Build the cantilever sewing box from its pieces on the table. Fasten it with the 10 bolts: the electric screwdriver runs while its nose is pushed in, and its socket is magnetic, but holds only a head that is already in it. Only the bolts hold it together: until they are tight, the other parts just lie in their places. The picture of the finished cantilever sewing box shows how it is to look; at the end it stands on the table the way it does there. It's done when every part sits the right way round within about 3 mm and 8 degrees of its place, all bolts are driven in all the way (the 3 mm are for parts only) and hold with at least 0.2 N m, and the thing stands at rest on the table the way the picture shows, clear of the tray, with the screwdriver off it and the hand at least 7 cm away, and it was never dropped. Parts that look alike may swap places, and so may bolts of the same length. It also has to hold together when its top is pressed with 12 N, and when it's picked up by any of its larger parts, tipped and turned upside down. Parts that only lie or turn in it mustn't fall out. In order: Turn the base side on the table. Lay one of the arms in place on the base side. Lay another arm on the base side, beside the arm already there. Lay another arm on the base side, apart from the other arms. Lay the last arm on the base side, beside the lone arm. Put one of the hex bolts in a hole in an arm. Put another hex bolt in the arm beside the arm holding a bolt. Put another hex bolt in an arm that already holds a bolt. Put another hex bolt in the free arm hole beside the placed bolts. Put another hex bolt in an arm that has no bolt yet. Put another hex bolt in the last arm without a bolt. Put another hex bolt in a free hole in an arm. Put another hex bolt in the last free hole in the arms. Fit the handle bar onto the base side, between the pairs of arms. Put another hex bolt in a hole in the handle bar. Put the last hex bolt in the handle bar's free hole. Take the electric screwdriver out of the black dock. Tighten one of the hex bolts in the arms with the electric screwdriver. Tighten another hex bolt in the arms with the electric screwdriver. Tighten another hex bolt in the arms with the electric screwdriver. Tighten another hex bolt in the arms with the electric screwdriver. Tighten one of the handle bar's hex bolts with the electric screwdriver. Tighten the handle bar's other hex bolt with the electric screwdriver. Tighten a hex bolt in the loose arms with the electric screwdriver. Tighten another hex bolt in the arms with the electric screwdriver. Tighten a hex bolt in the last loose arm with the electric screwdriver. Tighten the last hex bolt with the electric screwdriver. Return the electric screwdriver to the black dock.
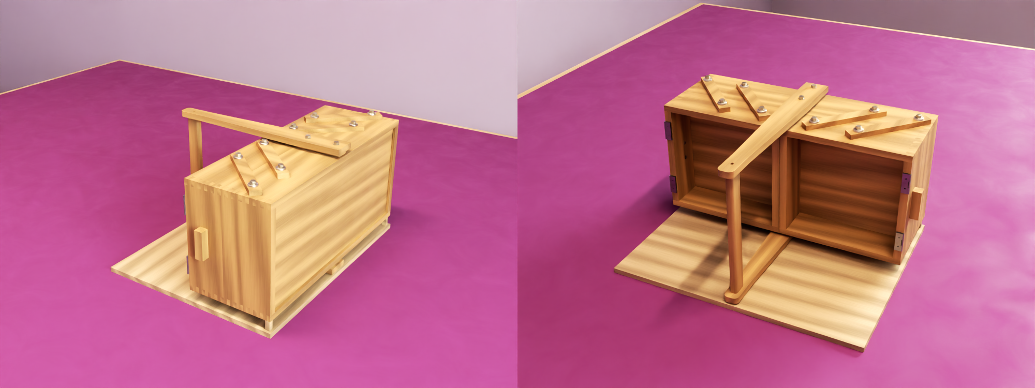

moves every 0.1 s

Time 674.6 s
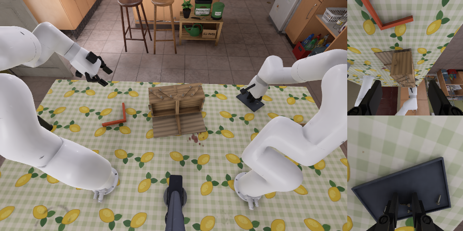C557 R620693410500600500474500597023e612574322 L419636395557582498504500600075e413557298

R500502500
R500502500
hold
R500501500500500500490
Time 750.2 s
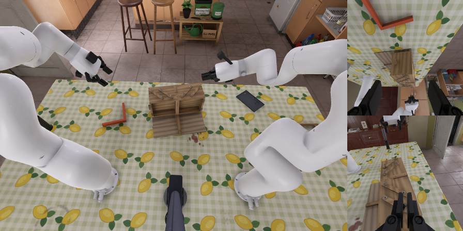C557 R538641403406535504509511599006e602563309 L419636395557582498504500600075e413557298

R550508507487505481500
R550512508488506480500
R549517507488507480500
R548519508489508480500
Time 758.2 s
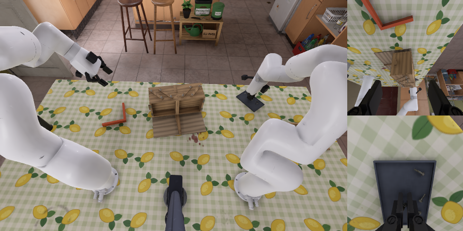C557 R618691411500600500582500557006e605572324 L419636395557582498504500600075e413557298

R500506499
R500503500
hold
R500501500
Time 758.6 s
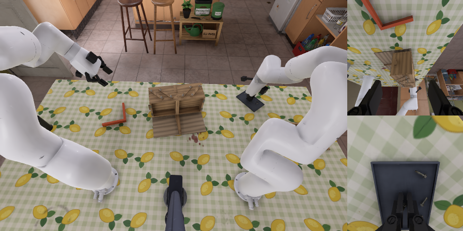C557 R618693411500600500582500557006e605573325 L419636395557582498504500600075e413557298

R499500501500500500505
hold
R500500500
hold
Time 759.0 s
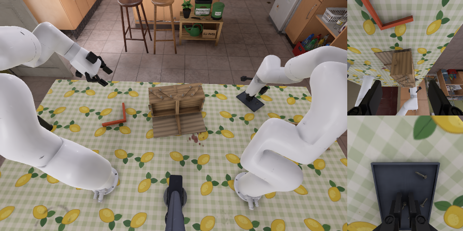C557 R618693411500600500582500557011e605573325 L419636395557582498504500600075e413557298

hold
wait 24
R500499500
R500497499
R501490498
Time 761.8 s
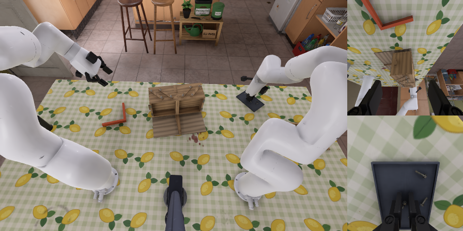C557 R618693411500600500582500557011e605573325 L419636395557582498504500600075e413557298

R502484497
R503480496
R502481494
R502486496
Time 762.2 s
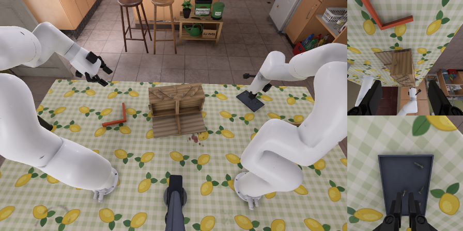C557 R619685409500600500582500557011e604569320 L419636395557582498504500600075e413557298

R502492498
R501498498
R501498500
hold
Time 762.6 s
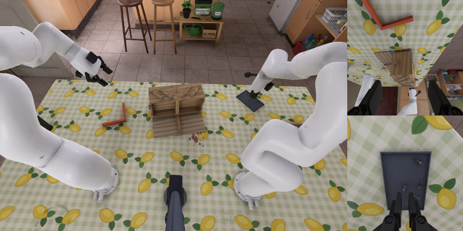C557 R619683408500600500582500557011e603568319 L419636395557582498504500600075e413557298

hold
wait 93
R500501501500501500500
R500502501500503500500
R499506503500507500500
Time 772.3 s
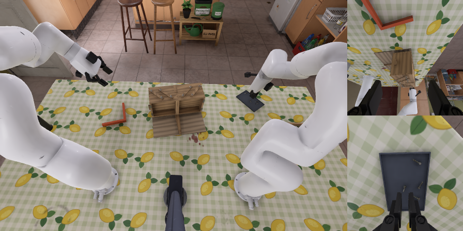C557 R619684409500600500584500554011e603569319 L419636395557582498504500600075e413557298

R499510505500512500500
R498514505500514500500
R498514504501514500500
R498512503501510500500
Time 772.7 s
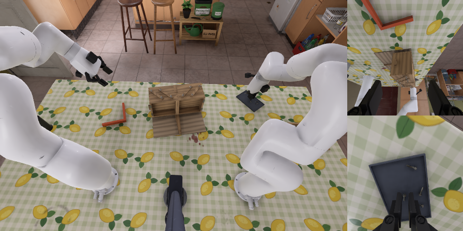C557 R619689411500600500593500537011e604571323 L419636395557582498504500600075e413557298

R499511501500506500500
R499508502
R499507502
R499506501
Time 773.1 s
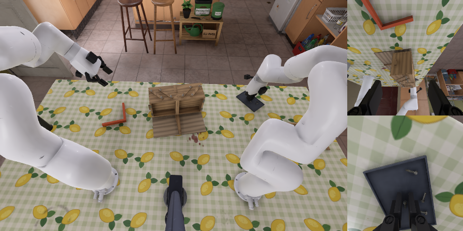C557 R618693411500600500594500535011e604573325 L419636395557582498504500600075e413557298

R500503500
R500502500
R500502500
hold
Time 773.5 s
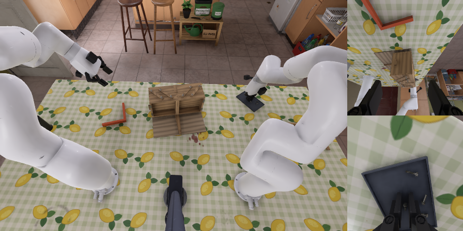C557 R618694411500600500594500535011e604573326 L419636395557582498504500600075e413557298

hold
R500501500500501500489
hold
R500501500500500500500
hold
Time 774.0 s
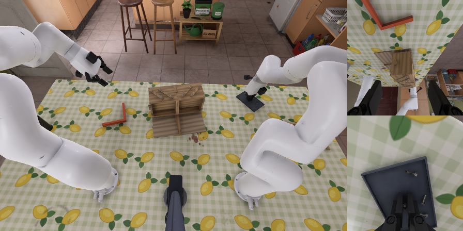C557 R618694412500600500594500534007e604573326 L419636395557582498504500600075e413557298

R500498500
hold
R500501500
hold
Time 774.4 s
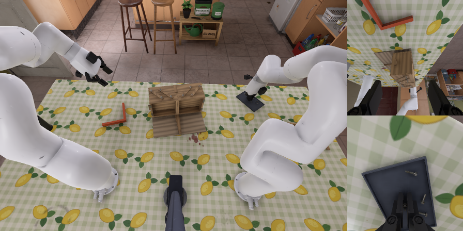C557 R618693412500600500594500534006e604573326 L419636395557582498504500600075e413557298

hold
hold
hold
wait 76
R499499500
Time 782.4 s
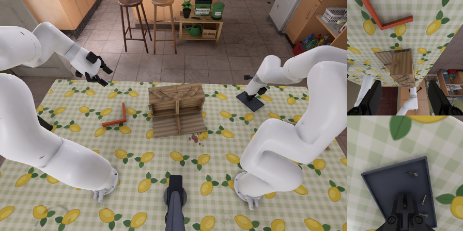C557 R618694412500600500594500534006e604573326 L419636395557582498504500600075e413557298

R499497500
R496490500500499501500
R491479500501497504500
R483469500501493508500
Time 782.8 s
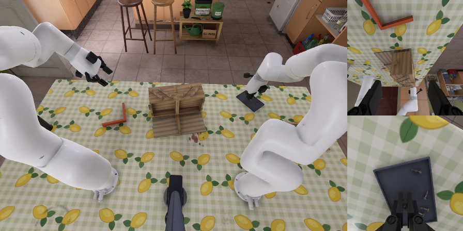C557 R616689411498600501593502536006e603571323 L419636395557582498504500600075e413557298

R475465498501489513500
R466464497502486516500
R461464496503485519500
R457468496504484520500
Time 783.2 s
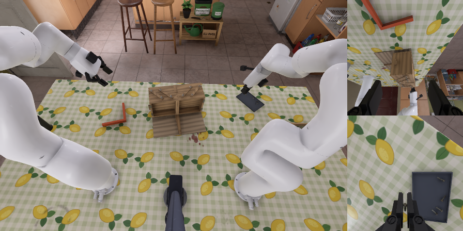C557 R601674410474597501581521555006e603566316 L419636395557582498504500600075e413557298

R458468496506484520500
R456468496507484521500
R455469496508485521500
R454470496509486521500
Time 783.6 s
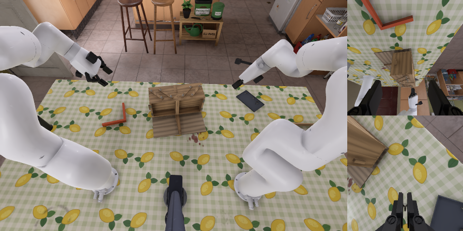C557 R583661408448585503559534574006e602564311 L419636395557582498504500600075e413557298

R453468495510486521500
R455470494510487520500
R455470495512488520500
R452473495513488520500e501499495
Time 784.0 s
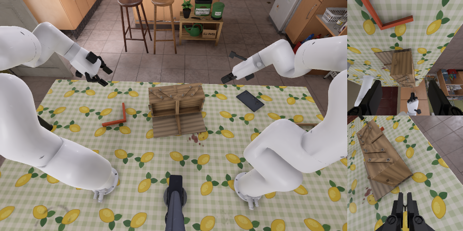C557 R564648406426567504534533588006e600562307 L419636395557582498504500600075e413557298

R451478493514489520500
R450484492514490520500
R448489494515492520500
R448495494515493520500
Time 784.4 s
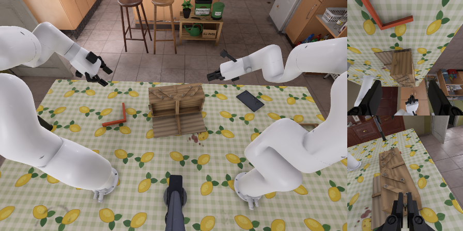C557 R545642404412547504516522596006e601562307 L419636395557582498504500600075e413557298

R451500495515494519500
R457506496514495518500
R465512495512497515500e524519523
R476515497509499511500
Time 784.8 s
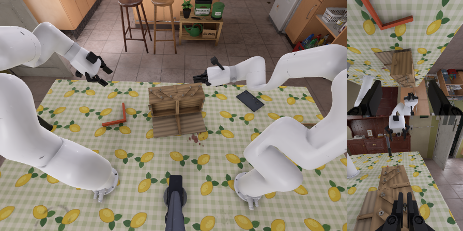C557 R528644402403523503505505600006e608568315 L419636395557582498504500600075e413557298

R485514498506500506500
R491511499503500503500
R497507500
hold
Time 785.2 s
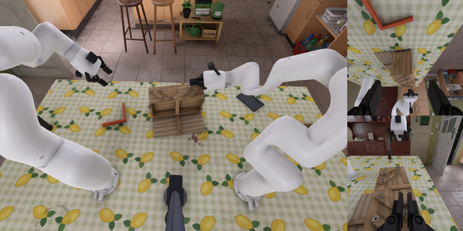C557 R523649401401517504504500600006e612573320 L419636395557582498504500600075e413557298

hold
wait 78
R500501500
R501503500
R501504500
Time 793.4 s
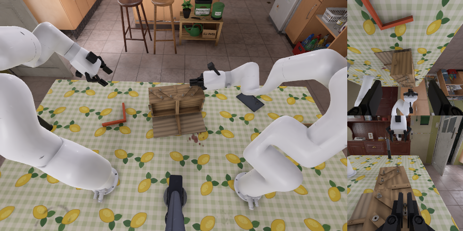C557 R523649401402517504504500600006e612573320 L419636395557582498504500600075e413557298

R501504501
hold
hold
R500501500
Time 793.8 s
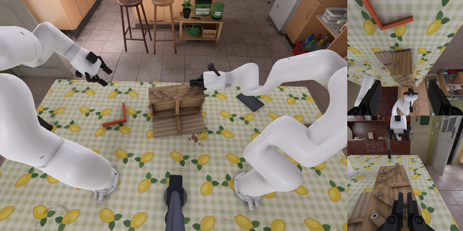C557 R524650401402517504504500600006e613574321 L419636395557582498504500600075e413557298

hold
R500502500
hold
R500502500
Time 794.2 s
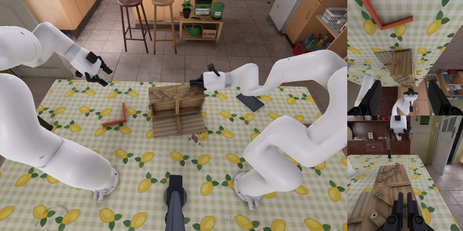C557 R524651401402517504504500600006e613574321 L419636395557582498504500600075e413557298

R500502500
R500502500
hold
hold
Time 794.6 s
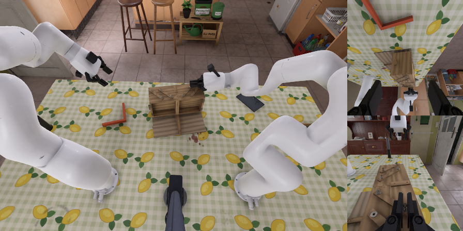C557 R524652401402517504504500600006e613574322 L419636395557582498504500600075e413557298

hold
hold
hold
hold
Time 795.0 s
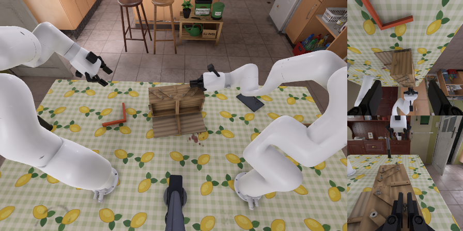C557 R524651401402517504504500600006e613574322 L419636395557582498504500600075e413557298

hold
hold
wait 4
R500500500500500500514
R500500500500500500506
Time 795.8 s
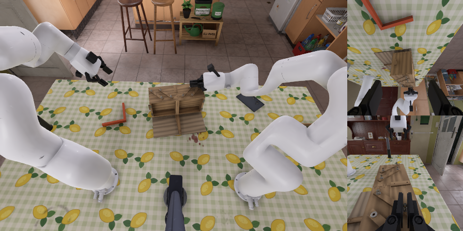C557 R524651401402517504504500600007e613574322 L419636395557582498504500600075e413557298

hold
hold
hold
hold
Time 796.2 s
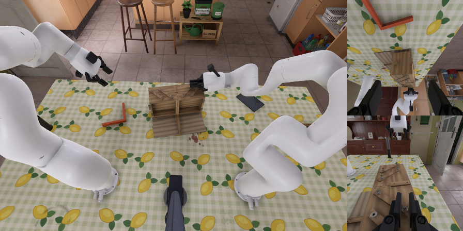C557 R524651402402517504504500600012e613574322 L419636395557582498504500600075e413557298

hold
hold
hold
hold
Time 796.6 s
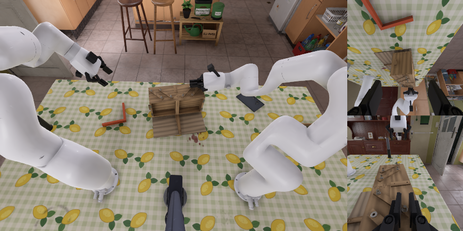C557 R524651401402517504504500600012e613574322 L419636395557582498504500600075e413557298

hold
hold
hold
hold
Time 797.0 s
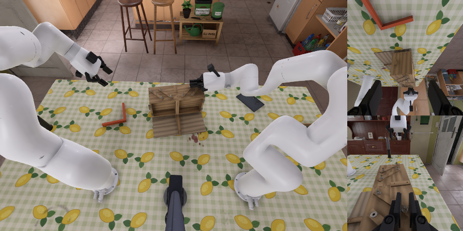C557 R524651401402517504504500600012e613574322 L419636395557582498504500600075e413557298

hold
hold
hold
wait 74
R500498500
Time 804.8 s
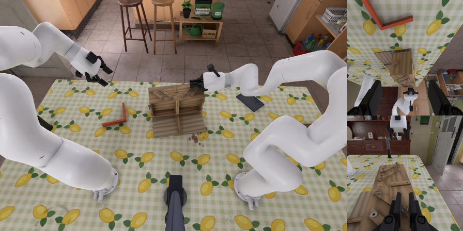C557 R524651401402517504504500600012e613574322 L419636395557582498504500600075e413557298

R502495500
R508488501497501498500
R516481503492502495500
R527478504485504491500
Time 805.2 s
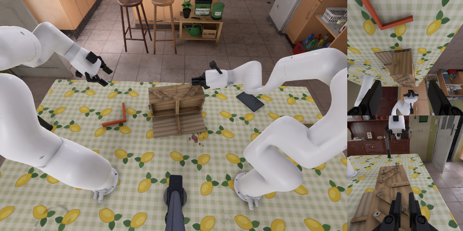C557 R526648402402519505505503600012e610570318 L419636395557582498504500600075e413557298

R538480504478506487500
R547489504473509484500
R552497505470511482500
R553505505470513482500
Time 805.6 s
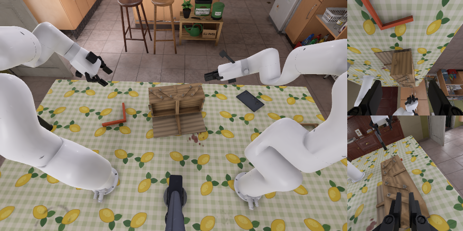C557 R544642403410542505522537590012e601563308 L419636395557582498504500600075e413557298

R555508507471516482500
R553514506472518481500
R551519505474519481500
R549521504476521481500
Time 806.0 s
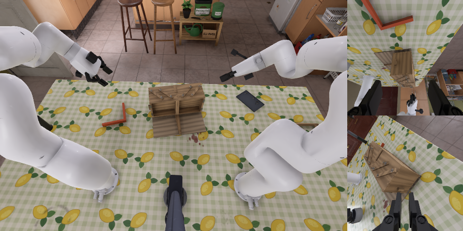C557 R567647406425566504555558560012e600562307 L419636395557582498504500600075e413557298

R548523504478523481500
R546523505480524481500
R548525506480526480500
R550526507482527480500
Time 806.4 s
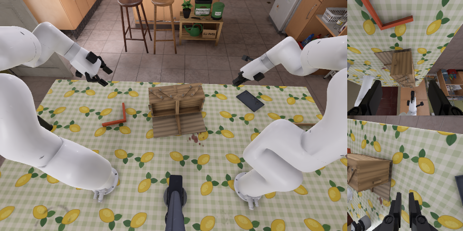C557 R587657407447585503584552518012e601563309 L419636395557582498504500600075e413557298

R549527507485528480500
R549527506487529480500
R549527507489530480500
R545529505492530480500
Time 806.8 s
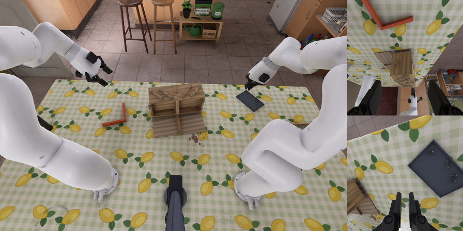C557 R608667410473596501592526472012e602566314 L419636395557582498504500600075e413557298

R542533502494530480500
R532531501496524484500
R524529501498519487500
R514521500499512491500
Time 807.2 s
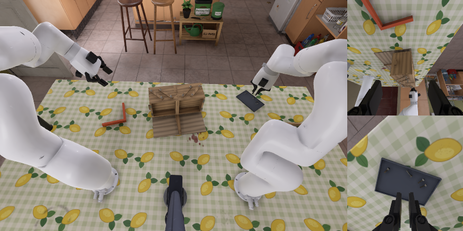C557 R621679411494600500581505441012e602569320 L419636395557582498504500600075e413557298

R506513500
R501506500500501498500e503502502
hold
hold
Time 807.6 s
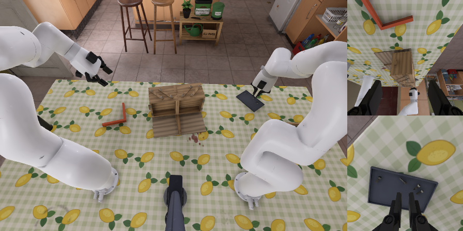C557 R624683411500600500576500435012e603570321 L419636395557582498504500600075e413557298

hold
hold
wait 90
R501500500501500500500
R501501500502500499500
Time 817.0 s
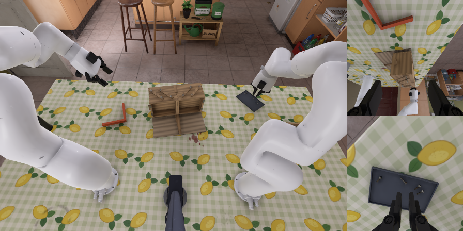C557 R624683411500600501576500435012e603570321 L419636395557582498504500600075e413557298

R502502501506500495500
R502504502511500490500
R503507503516500485500
R504509503520501482500
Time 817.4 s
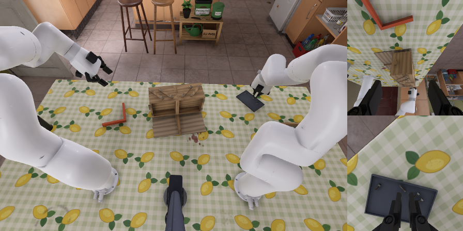C557 R626685412516597518576499435012e600567319 L419636395557582498504500600075e413557298

R501508503520500484500
R500507502516499488500e471502512
R500507502513500490500
R500510500511500491500
